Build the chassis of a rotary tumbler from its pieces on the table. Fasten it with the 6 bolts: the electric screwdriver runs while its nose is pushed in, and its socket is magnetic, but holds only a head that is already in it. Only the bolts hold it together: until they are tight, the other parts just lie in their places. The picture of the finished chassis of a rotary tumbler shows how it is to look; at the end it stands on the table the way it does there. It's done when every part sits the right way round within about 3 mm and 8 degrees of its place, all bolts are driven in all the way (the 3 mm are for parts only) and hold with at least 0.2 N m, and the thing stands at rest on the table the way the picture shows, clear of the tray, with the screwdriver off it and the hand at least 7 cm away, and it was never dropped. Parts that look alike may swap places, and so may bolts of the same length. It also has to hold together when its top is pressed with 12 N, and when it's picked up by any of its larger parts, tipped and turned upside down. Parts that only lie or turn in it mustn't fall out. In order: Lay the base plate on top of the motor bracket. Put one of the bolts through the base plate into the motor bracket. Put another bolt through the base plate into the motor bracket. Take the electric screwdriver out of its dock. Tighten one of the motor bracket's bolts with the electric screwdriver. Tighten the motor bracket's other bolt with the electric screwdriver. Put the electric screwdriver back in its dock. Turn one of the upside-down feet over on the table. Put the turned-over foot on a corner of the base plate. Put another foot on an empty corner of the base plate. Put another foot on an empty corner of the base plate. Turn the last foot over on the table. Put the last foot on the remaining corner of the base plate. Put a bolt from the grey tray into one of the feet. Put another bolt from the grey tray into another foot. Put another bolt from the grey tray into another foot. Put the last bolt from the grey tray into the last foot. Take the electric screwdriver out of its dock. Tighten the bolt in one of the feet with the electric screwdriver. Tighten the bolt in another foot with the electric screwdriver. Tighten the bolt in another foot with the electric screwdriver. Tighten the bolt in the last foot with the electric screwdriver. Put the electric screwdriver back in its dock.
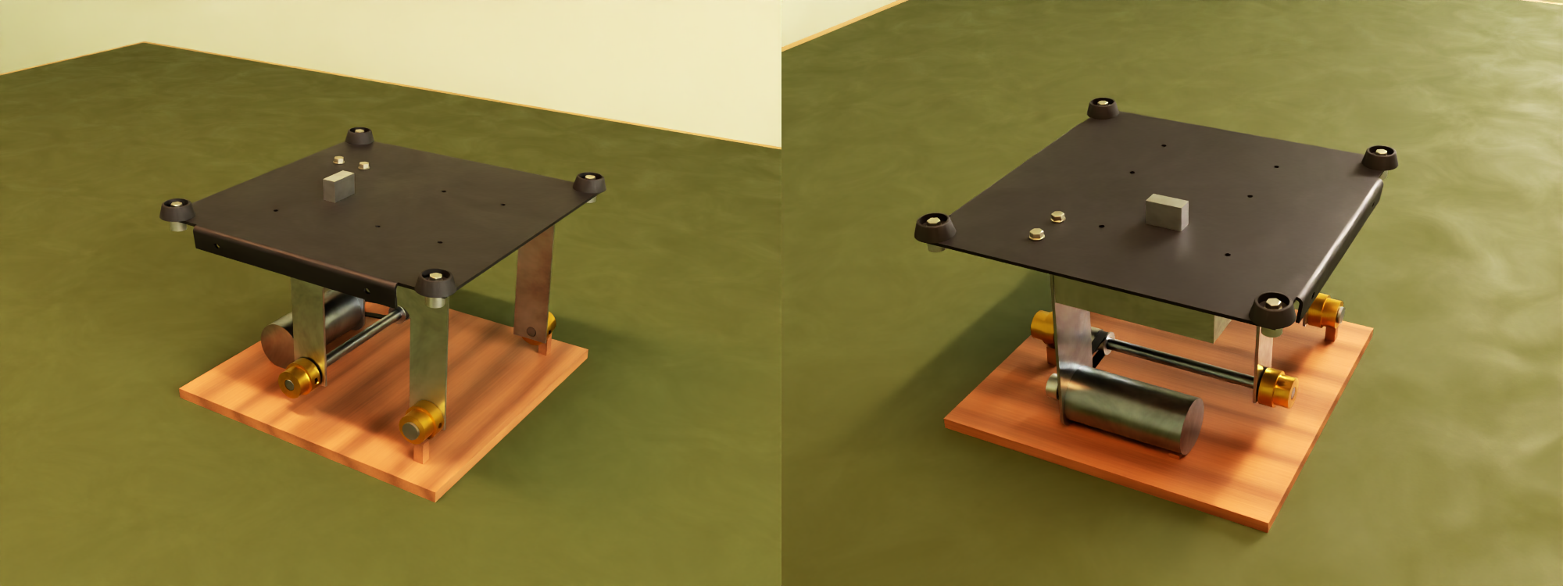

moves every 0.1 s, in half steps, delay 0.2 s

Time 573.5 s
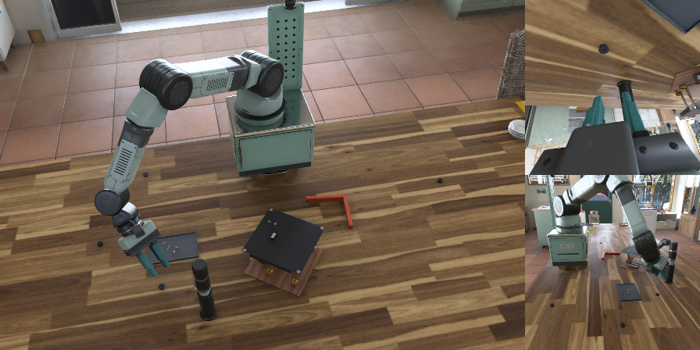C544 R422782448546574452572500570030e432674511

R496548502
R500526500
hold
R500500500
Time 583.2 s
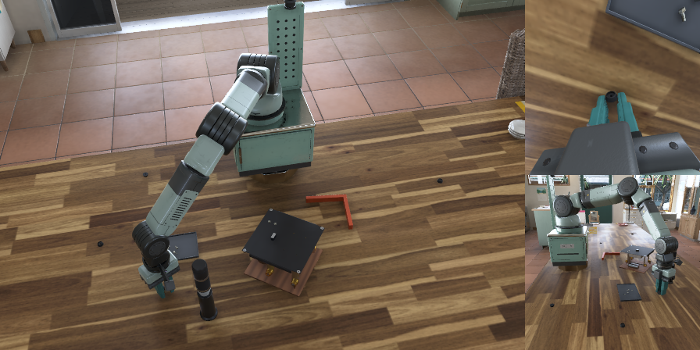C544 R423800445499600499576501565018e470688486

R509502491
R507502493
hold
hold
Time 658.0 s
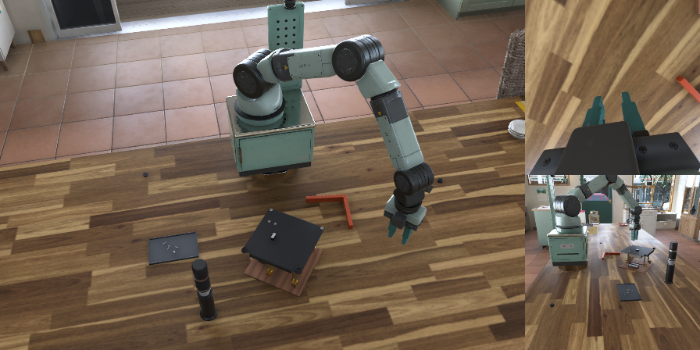C544 R591778475500600500417500556030e557665526

R576514577500472500500
R570514578500472500500
R567514584500472500500
R565514588500472500500
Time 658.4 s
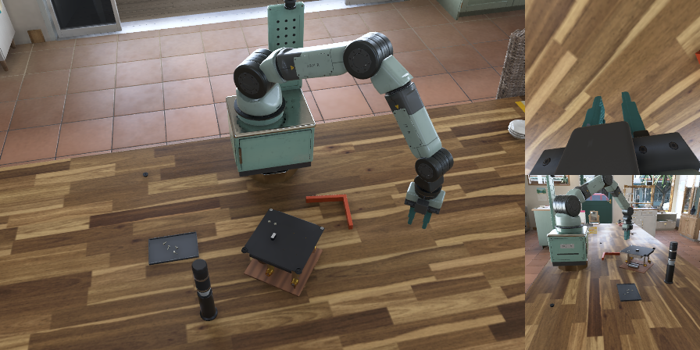C544 R607781492500600500408500538030e564668534

R561514591500472500500e532516555
R555512589500474498500
R554514595500474500500
R551514593500474500500
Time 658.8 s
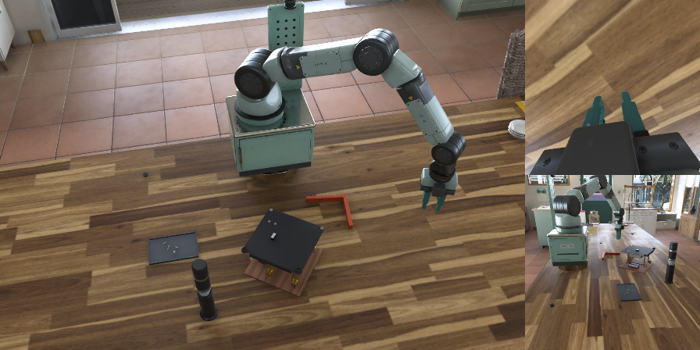C544 R621784511500600500402500518030e571672546

R548516596500472500500
R547518592500474500500
R543522590500476500500
R541526584500478498500
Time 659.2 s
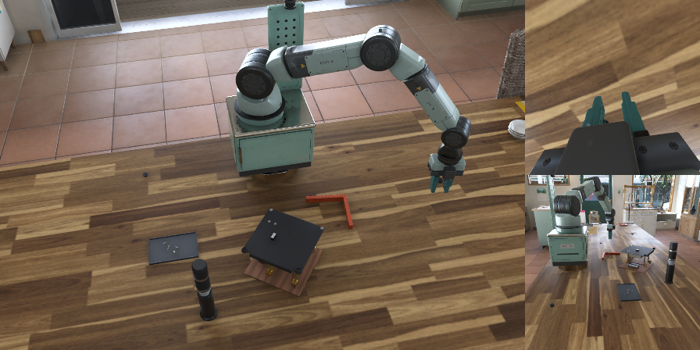C544 R632788531500600500400500498030e576677556

R531530563500482498500
R517532538500488500500
R507524515
R503514506
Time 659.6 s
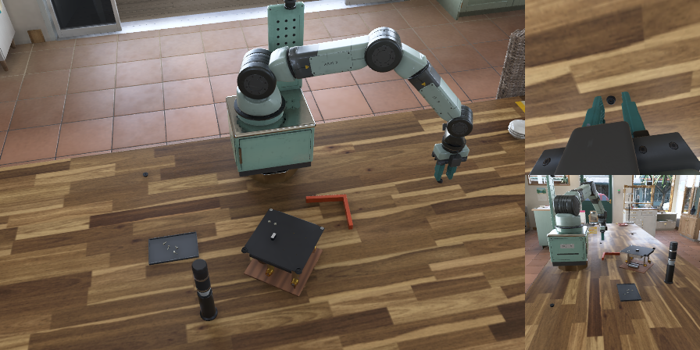C544 R640793547501600500401501483030e579684563

hold
hold
hold
hold
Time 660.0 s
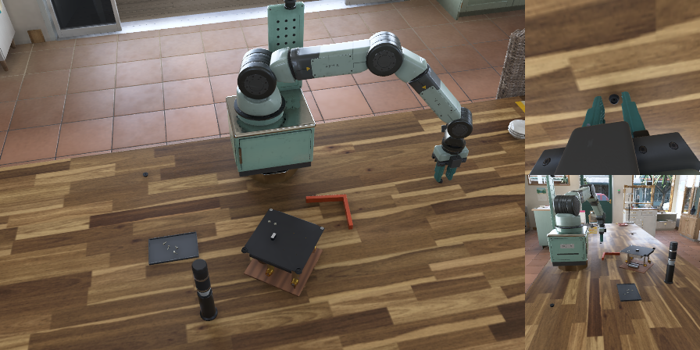C544 R641796548501600500402501482030e579686564

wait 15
R500502500
R500512500
R498520500
R498520500
R502514500
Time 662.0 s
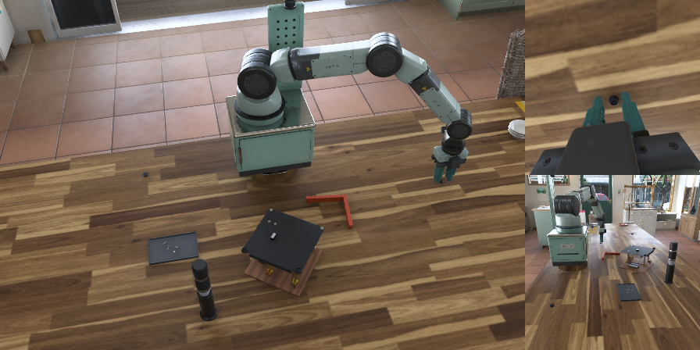C544 R641798548500600500402500482030e580687563

R502510500
R500506500
R500504500
R500504500
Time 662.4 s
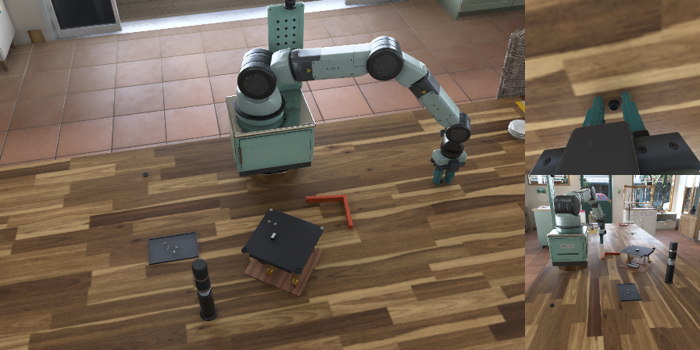C544 R641801548501600500402501482030e580689563

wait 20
R500500500500500500485
hold
hold
hold
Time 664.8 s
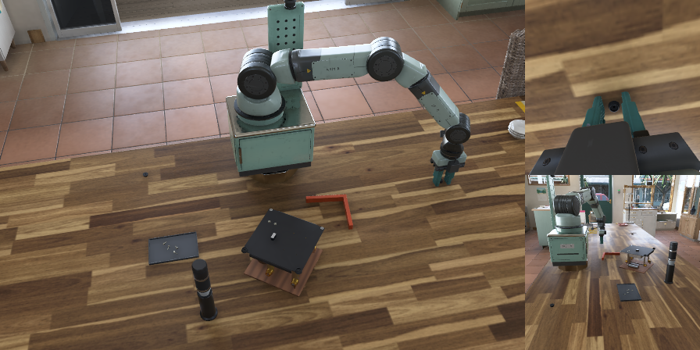C544 R641801548501600500402501482029e580690563

hold
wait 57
R498496500
R492482495
R483468489500504498500
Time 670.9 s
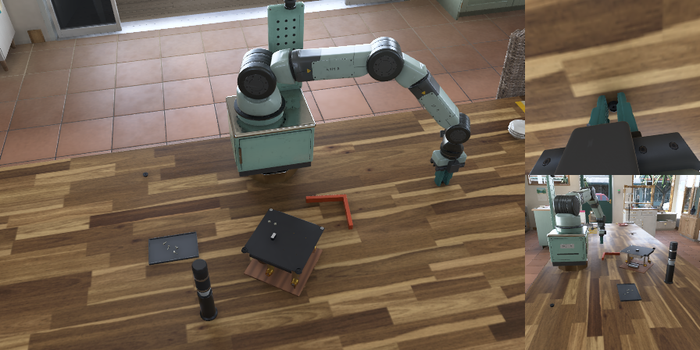C544 R641801548501600500402501482018e580689563

R460462473500512500500
R435462456500520500500
R418464445500522500500
R414470445502524500500
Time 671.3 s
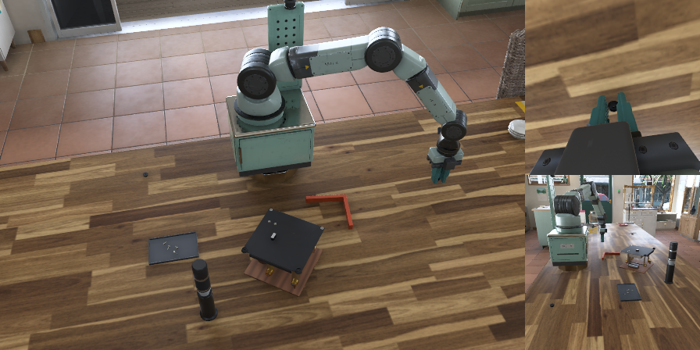C544 R632793542501600500400501490018e576677561

R412474443500524502500
R412474443500524502500
R411474440500526500500
R411474440500524500500
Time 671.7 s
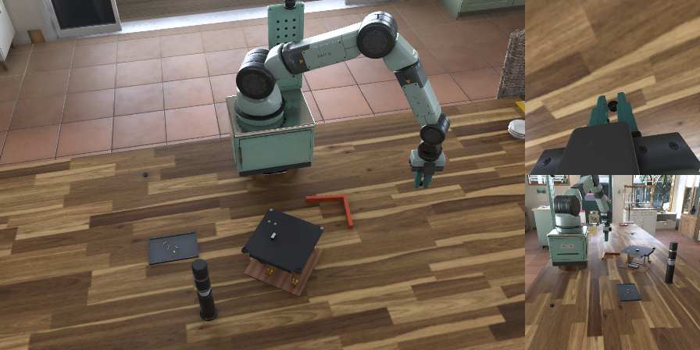C544 R613787530501600500400501508018e569663553

R412474443500524502500
R412474443500524502500
R412474443500524500500
R411474440500526500500
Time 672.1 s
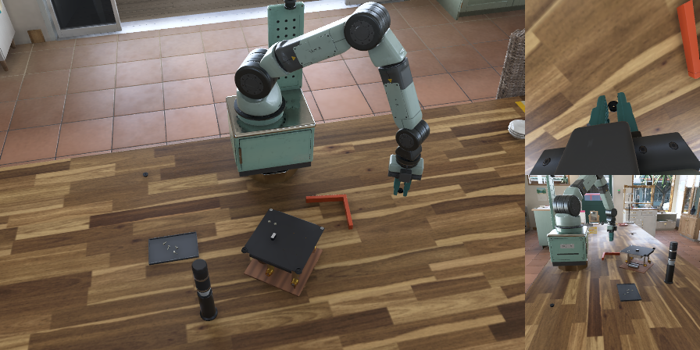C544 R593781517501600499404501527018e559653545

R411474440500526502500
R410474442502524502500
R410474442502524500500
R410474442500524500500
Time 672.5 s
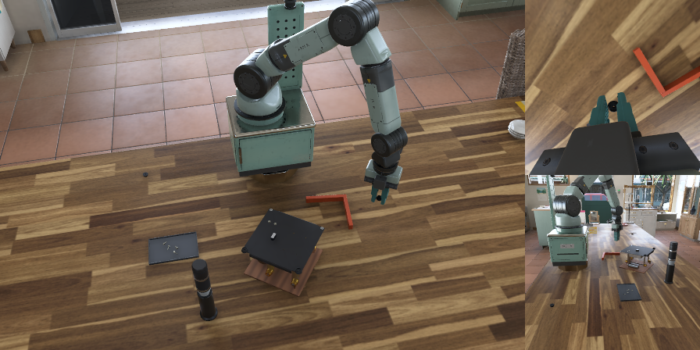C544 R573776505501600500411501545018e548646536

R412474443500524502500
R412472443500524502500
R414474443500524500500
R414476443500526500500
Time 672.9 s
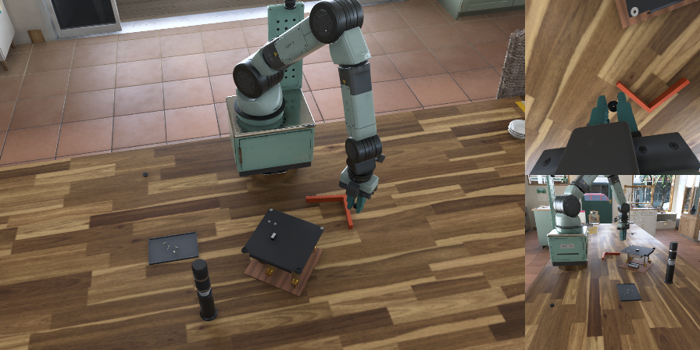C544 R554770492501600500420501560018e536640530

R416482445500524500500
R424492450500520500500
R445508463500514502500
R471518482500508502500
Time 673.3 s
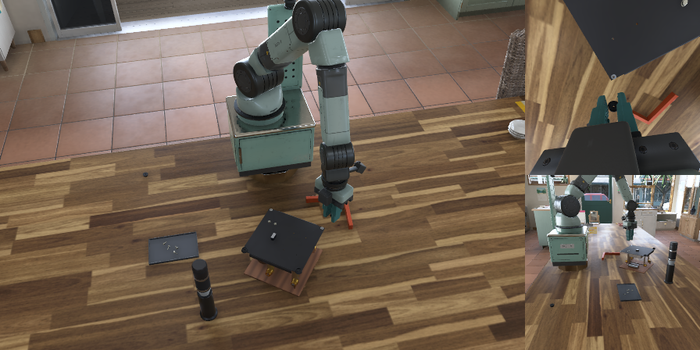C544 R535766480501600499432501574018e526638523

R489514493
hold
hold
hold
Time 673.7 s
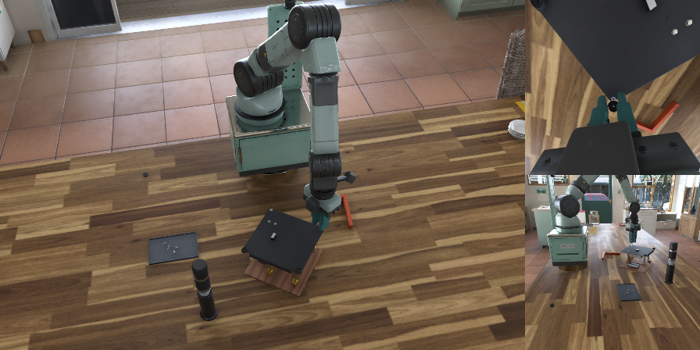C544 R532768478500600499435501576018e525640521

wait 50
R500502498
R500510498
R500516500
R498516500
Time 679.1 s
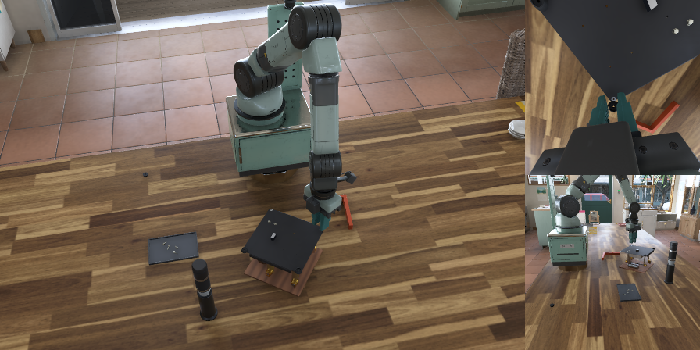C544 R532769477500600499435501576018e526641520

R498512500
R500510500
R500508500
R500506500
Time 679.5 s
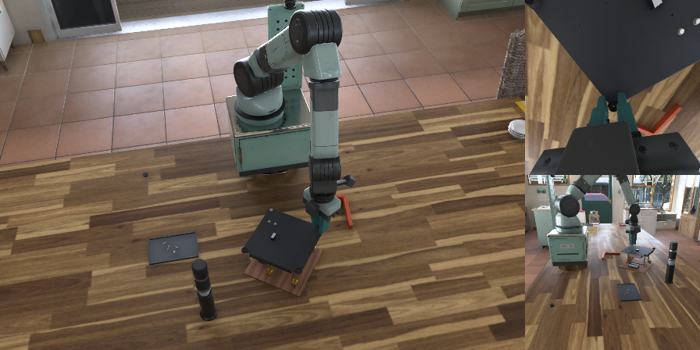C544 R531772477500600499435501576018e526643518

R500504500
R500504500
hold
hold
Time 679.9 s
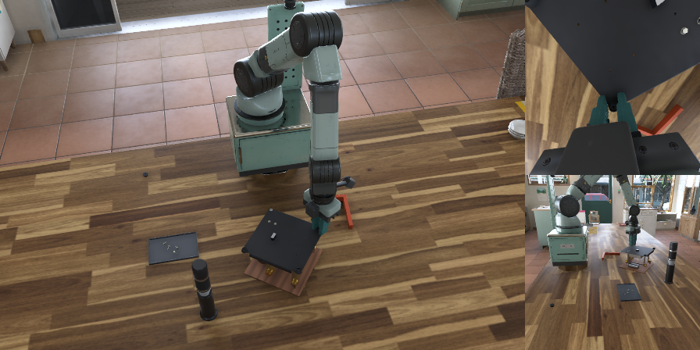C544 R531773477500600499435501576018e526643517

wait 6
R500500500500500500509
hold
hold
hold
hold
